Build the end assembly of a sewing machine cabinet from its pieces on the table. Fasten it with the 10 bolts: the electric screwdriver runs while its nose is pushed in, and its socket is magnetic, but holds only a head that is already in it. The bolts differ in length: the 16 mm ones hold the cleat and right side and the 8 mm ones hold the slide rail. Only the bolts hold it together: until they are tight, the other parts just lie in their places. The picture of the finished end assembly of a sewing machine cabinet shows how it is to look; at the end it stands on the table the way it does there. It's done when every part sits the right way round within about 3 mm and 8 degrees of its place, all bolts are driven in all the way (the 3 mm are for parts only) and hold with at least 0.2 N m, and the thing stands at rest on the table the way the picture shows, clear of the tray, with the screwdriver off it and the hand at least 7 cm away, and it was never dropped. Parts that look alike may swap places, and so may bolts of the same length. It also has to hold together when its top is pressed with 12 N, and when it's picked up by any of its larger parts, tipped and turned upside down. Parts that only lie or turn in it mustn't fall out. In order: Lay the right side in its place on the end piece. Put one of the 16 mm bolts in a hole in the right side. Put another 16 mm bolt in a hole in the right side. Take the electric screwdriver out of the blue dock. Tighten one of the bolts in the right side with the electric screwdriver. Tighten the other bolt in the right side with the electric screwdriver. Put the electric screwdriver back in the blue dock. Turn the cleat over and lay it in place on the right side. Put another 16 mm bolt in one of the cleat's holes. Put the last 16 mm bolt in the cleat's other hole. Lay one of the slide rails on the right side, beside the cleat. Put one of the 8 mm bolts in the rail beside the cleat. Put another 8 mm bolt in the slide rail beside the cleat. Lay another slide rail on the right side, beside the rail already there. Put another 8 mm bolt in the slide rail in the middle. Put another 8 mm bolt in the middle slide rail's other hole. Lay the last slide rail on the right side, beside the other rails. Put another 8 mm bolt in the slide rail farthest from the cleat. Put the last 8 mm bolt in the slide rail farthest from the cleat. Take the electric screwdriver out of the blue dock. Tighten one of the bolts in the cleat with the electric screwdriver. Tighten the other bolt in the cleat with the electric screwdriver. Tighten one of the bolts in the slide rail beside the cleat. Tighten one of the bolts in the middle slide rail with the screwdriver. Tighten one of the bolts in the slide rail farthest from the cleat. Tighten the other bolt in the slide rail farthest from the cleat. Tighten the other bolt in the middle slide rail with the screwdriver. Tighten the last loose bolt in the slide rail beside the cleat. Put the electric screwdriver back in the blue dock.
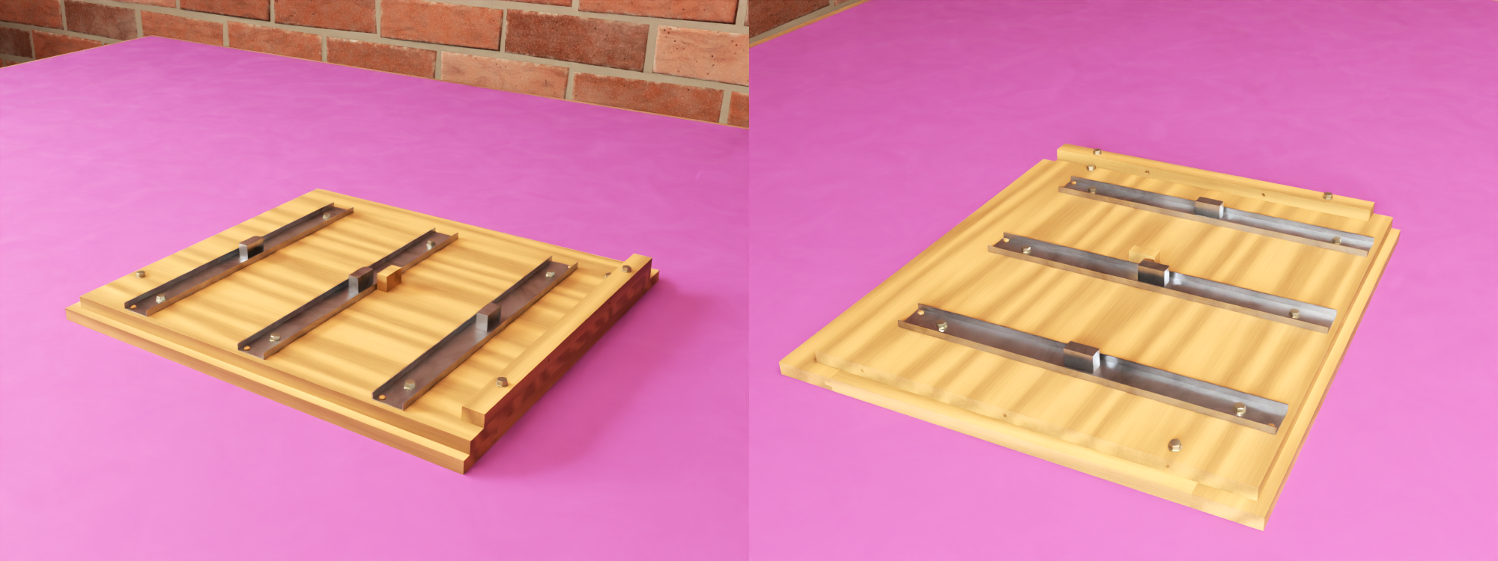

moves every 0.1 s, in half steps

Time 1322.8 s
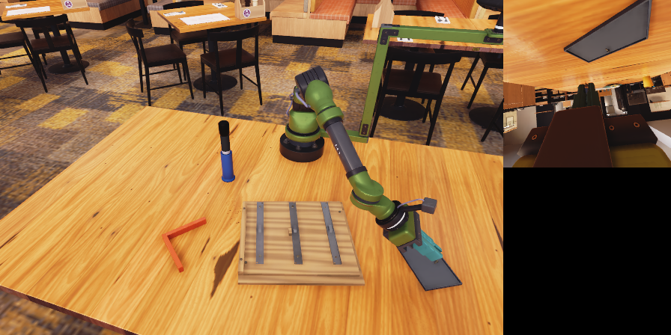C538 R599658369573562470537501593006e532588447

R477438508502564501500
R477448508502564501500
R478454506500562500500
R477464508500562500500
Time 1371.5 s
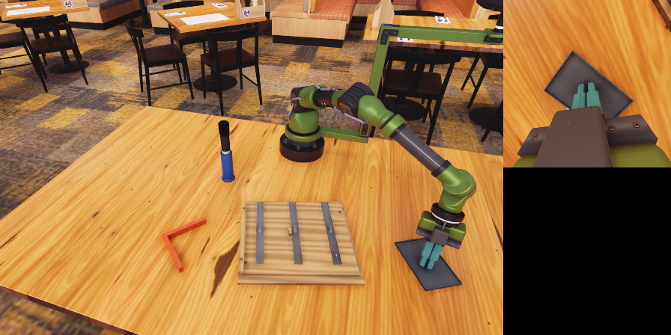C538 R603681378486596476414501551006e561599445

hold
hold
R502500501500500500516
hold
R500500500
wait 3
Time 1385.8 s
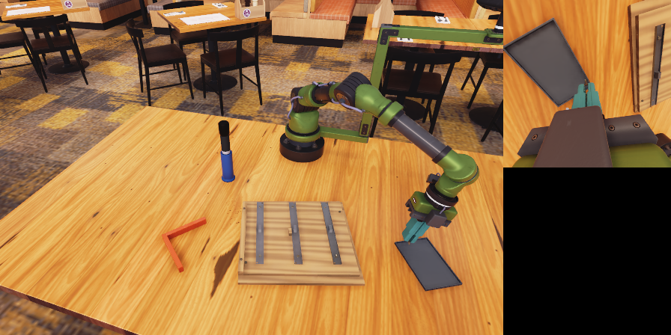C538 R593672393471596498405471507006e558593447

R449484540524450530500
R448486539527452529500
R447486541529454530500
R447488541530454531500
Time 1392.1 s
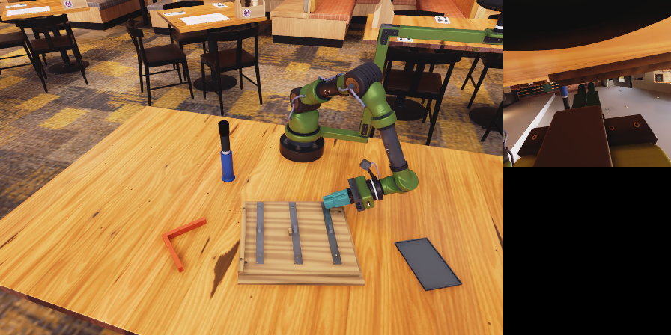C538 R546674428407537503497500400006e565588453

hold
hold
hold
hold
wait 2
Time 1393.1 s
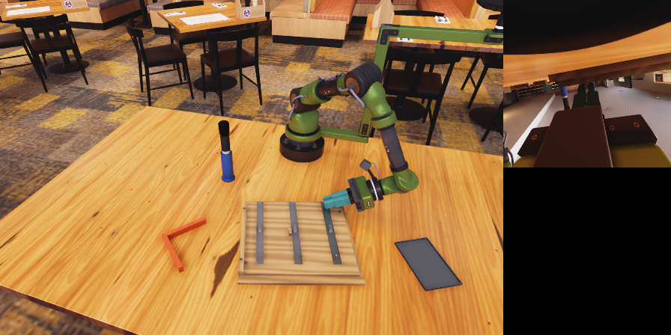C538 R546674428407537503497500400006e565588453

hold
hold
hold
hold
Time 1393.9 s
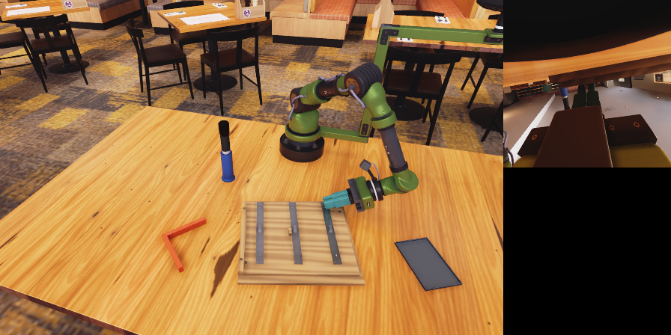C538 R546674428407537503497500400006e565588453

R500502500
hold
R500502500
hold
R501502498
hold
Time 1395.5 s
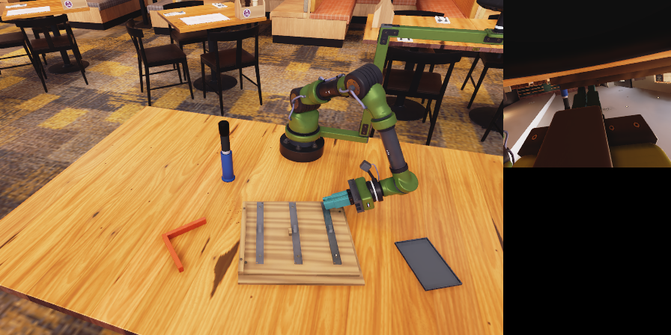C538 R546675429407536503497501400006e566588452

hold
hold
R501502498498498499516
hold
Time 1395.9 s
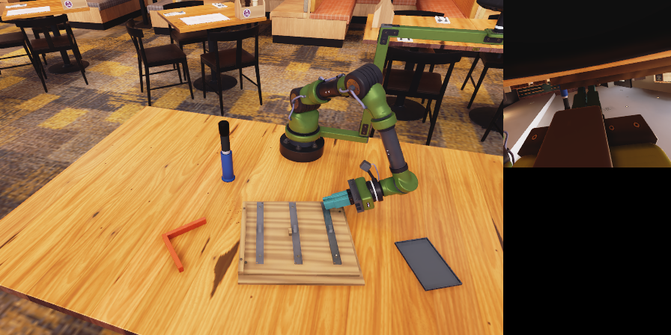C538 R546675429407536502497500400006e566588452

hold
hold
hold
hold
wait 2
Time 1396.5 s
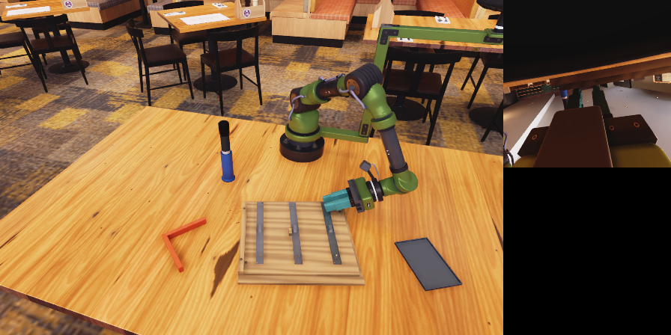C538 R546675428407537502498500400022e566588452

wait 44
R500496500
R500492500
R496484502500504500500
R491472504501506498534
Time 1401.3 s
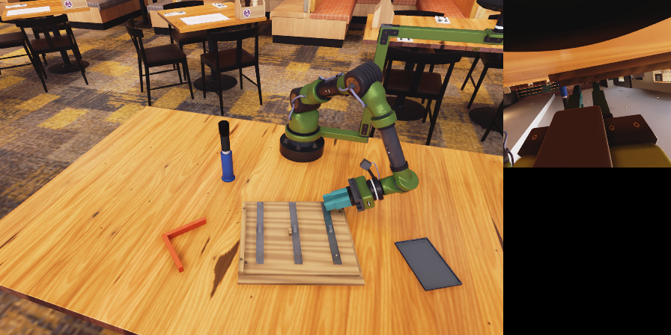C538 R546673429407537503497500400022e565587453

R478458510501516494500
R464446519502528489500
R445438524502542485500
R430436525502552480500
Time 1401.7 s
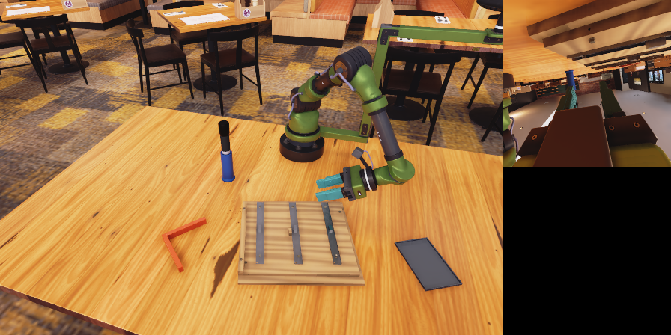C538 R538662432412544521478502402053e556577457

R423438522498556476500
R422440520494554474500
R421442517491552472500
R418444518488550472500
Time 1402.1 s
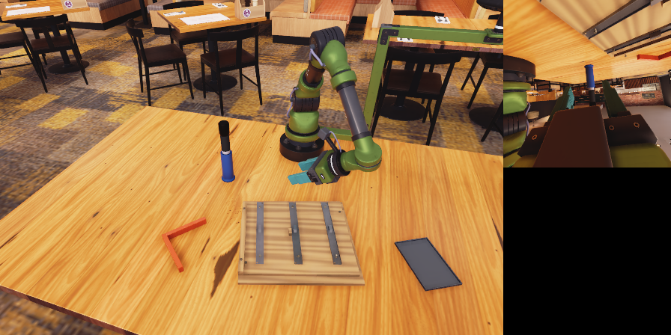C538 R521649437437560549442507418056e540567466

R417446524484548472500
R420448528478546474500
R421450533474544473500
R423452539470542476500
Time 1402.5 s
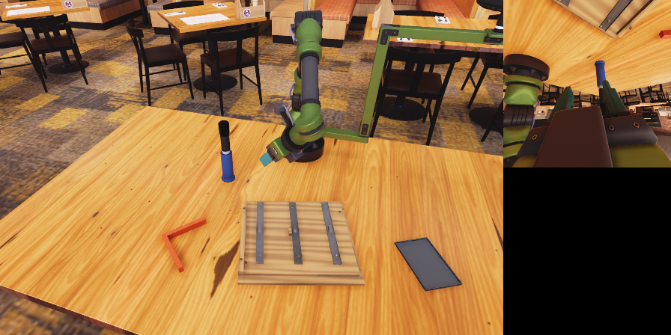C538 R504638442470578555420510441056e530559480

R424454544466540478500
R426456548463540481500
R431458552459540483500
R434460554456538488500
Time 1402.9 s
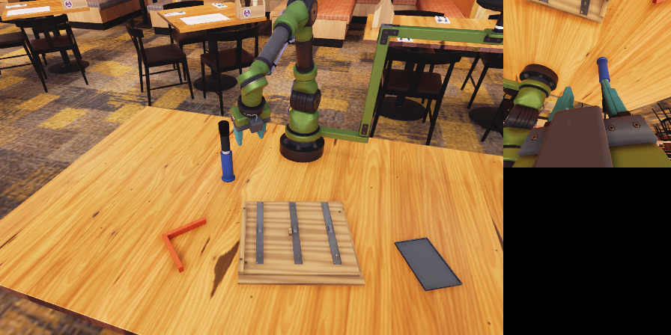C538 R489629453497593535407510465056e529554496

R438466556454538492500
R442472557452538495500
R448482558451536502500
R455492555453534505500
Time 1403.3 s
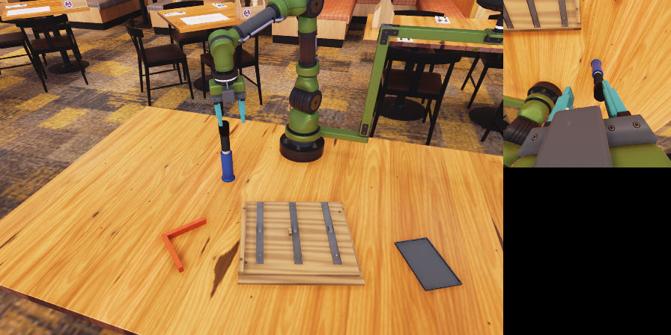C538 R476623465505600500401505489056e535551510

R465512545460528505500
R475530532469520505500
R487550515484512504500
R494566503494506503500
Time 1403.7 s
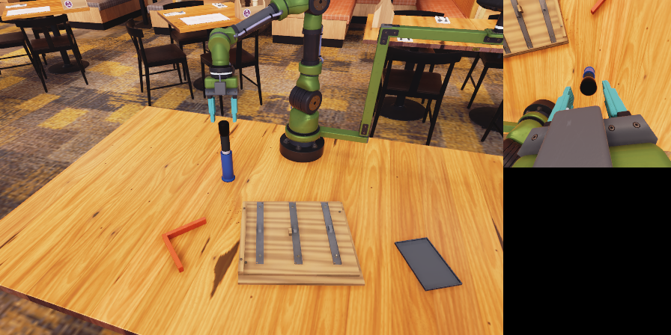C538 R471629472500597476400501504056e539551516

R499574495
R500572493
R500562493
R500550496
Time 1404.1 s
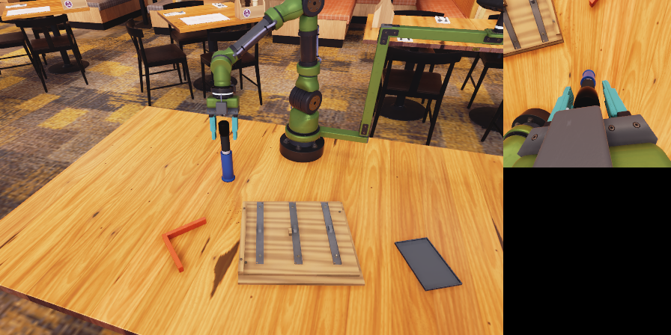C538 R470644471499597476400500505056e534551512

R501532498
R501518498
hold
hold
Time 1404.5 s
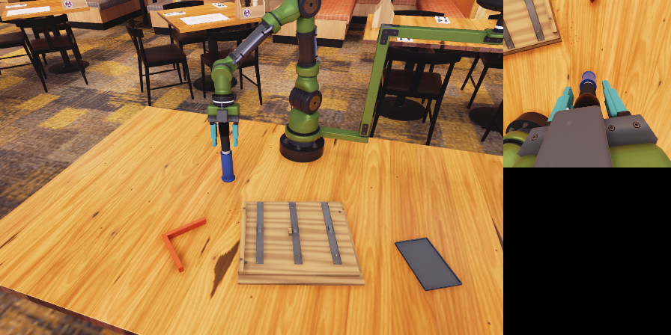C538 R470648470499597476400500505056e532551510

R500500500
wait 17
R500500500498500499460
R500500500498500499460
R499500502500500500460
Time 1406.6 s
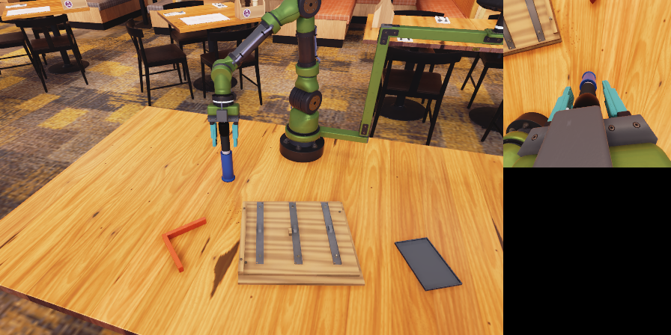C538 R470648470499597475400501505056e532551510

hold
hold
R500500500500500500460
R500500500500500500490
R500500500500500500490
R500500500500500500490
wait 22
R500496500
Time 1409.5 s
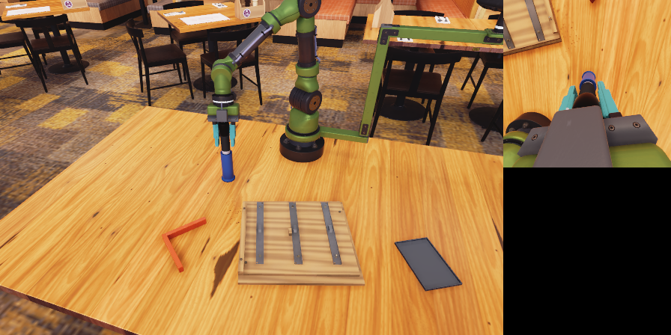C538 R470648470499597475400501505039e532551510

R500488500
R500474500
R500458500
R497442501
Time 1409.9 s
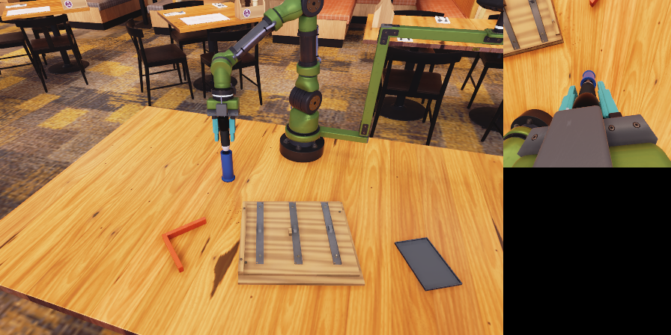C538 R470642470499597475400500505039e534551512

R497428501
R499416497
R502414492
R508422477
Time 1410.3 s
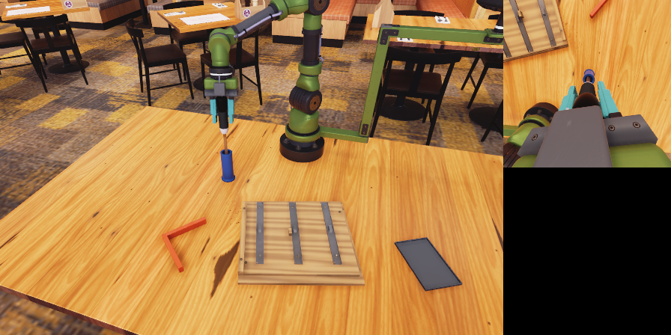C538 R470625469499597475400500505039e539551516

R514438460500498500500
R521462436500496500500
R526486418498494499500
R530508407498494499500
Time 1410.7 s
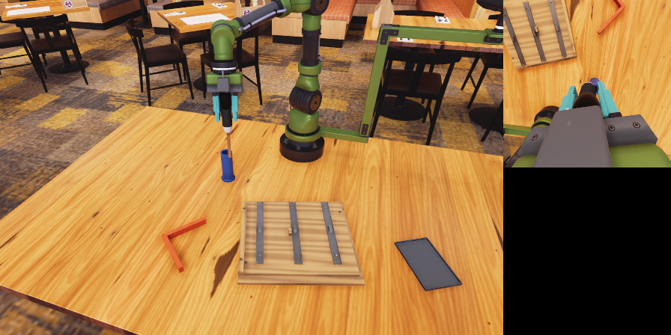C538 R475619455500597475400501502039e538551514

R531526402500494500500
R531540405500494500500
R531546410497494501500
R528550415497496501500
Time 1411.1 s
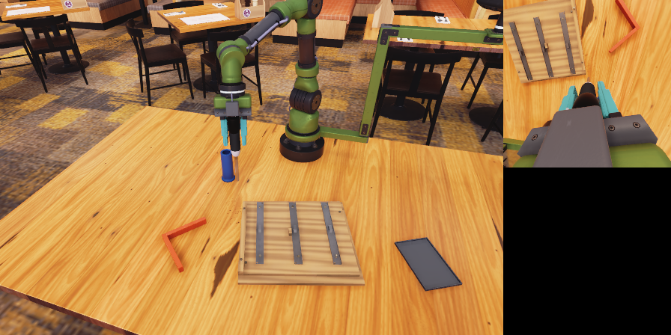C538 R482627435501597475400501497039e533552506

R524550422500496500500
R519544439500496500500
R513536461
R506524481
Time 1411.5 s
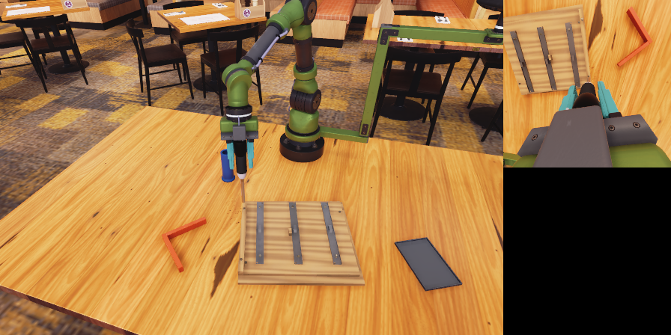C538 R486636424502597475400501495039e528554497

R501514494
hold
hold
hold
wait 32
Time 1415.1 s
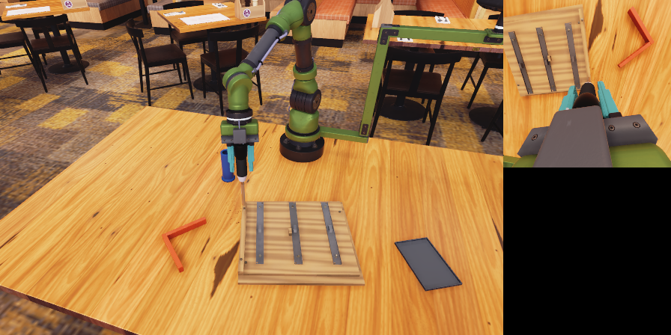C538 R486638423502597475400501496039e527554496

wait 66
R502502501
R501508503
R501510503
R501510503
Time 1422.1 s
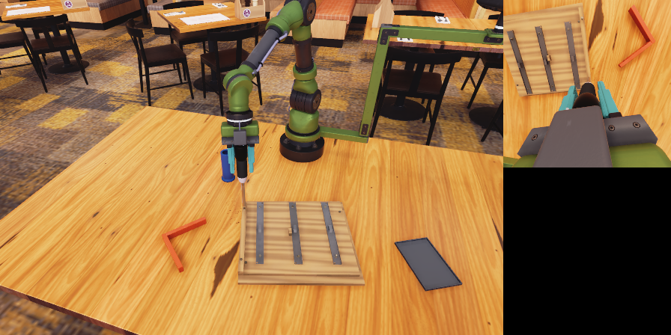C538 R486639424502597475400501495039e527554496

R502508501
R500506500
hold
hold
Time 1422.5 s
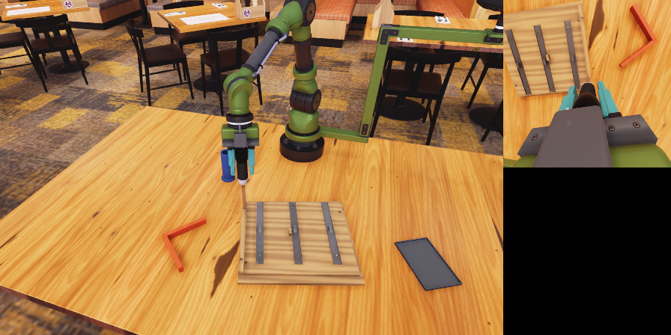C538 R486641424502597475400501496039e527554496

hold
R500498500
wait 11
R500500500
R500502500
R500504500
R500504500
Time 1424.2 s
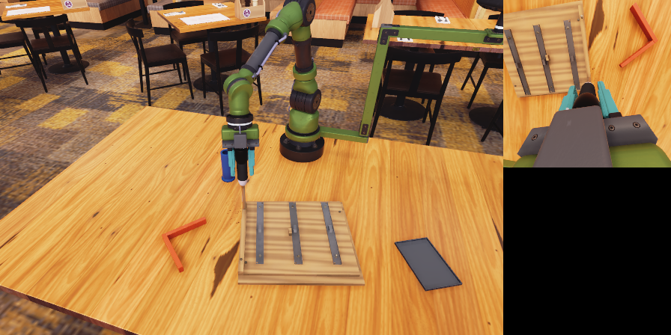C538 R486641424502597475400501496039e527554495

R500504500
R500506500
R500508500
R500510500
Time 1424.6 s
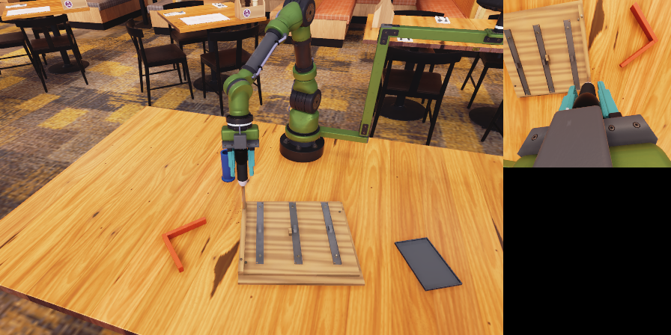C538 R486642423502597475400501496039e526554495

hold
R502510501
R502510501
R501512503
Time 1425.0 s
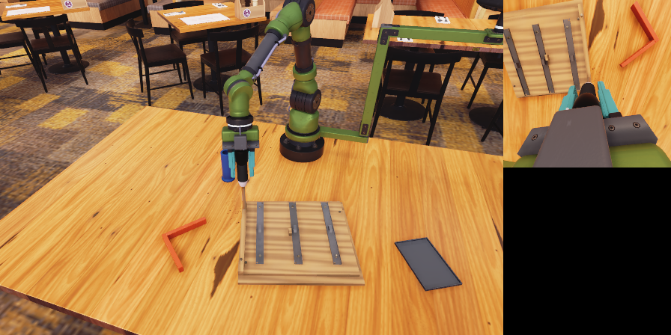C538 R486642424502597476400501496039e526554495

hold
hold
R500508500
R500510500
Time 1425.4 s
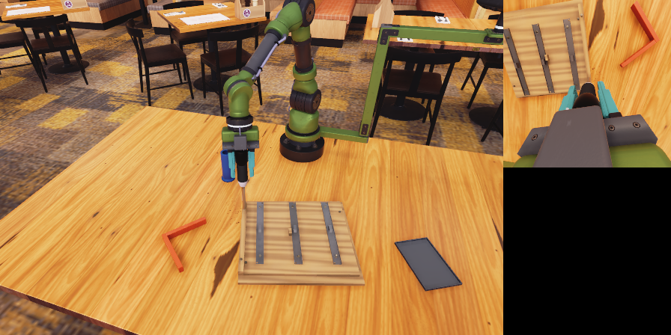C538 R486643424502597475400501496039e526554495

hold
hold
hold
hold
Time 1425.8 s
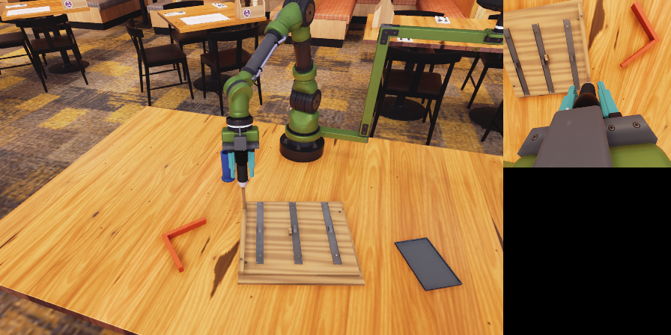C538 R486643424502597475400501495039e526554495

hold
hold
R499510502
hold
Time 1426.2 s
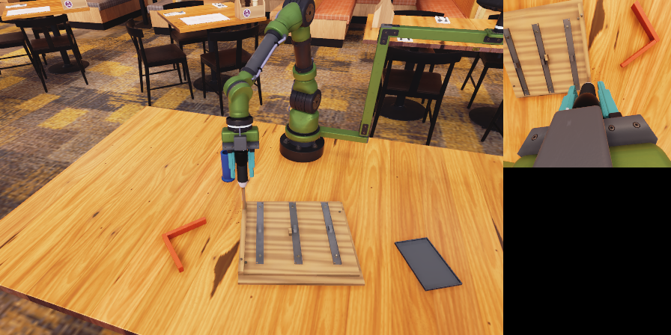C538 R486643424502597475400501495039e526554495

hold
hold
R500510500
hold
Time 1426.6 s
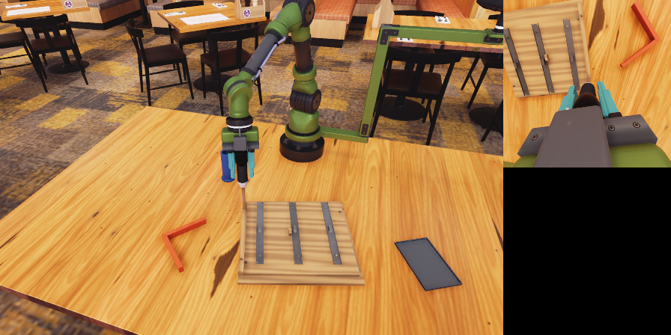C538 R486643424502597475400501496039e526554495

hold
hold
hold
hold
